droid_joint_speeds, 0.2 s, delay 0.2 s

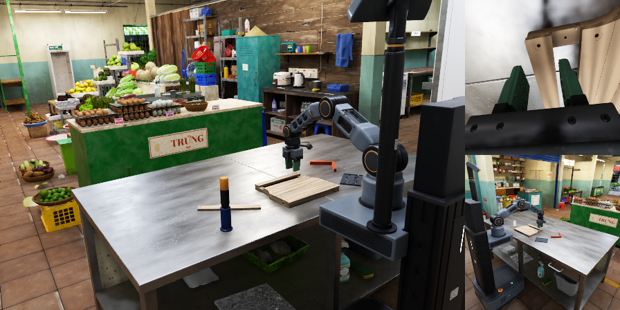R joints 8 56 67 0 57 -99, 633 -84 824, -1 -1 -100, -100 -2 1, 41. Torso joints 455. Base. Camera -700 1111 1415, 81 -51 -28, -54 -84 -4

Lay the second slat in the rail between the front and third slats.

[-0.30, -0.34, 0.59, 0.00, -0.25, 0.64, 0.40, 0.000, 0.000, 0.000, 0.00]
